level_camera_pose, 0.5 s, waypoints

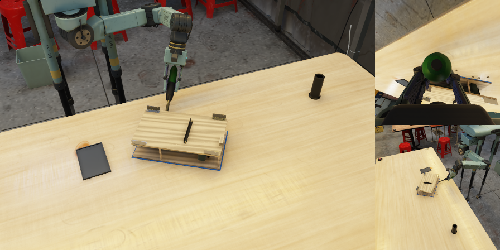R -88 870 1159, -18 91 -38, 98 15 -11, 30. Base. Camera 1713, -2 68 73, 100 3 0
R478717540482591462598515489030 B500500500

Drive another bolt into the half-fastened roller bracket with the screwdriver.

R478716539496593463596493472001
